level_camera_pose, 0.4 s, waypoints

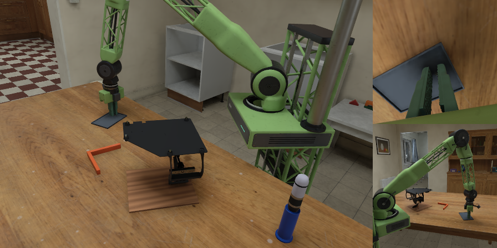R -326 641 1215, 0 100 0, 63 0 78, 12. Base. Camera 643, 3 48 88, 100 -5 0
R419660554500600500563500578012 B500500500

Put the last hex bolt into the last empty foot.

R418659554500600500555500584012
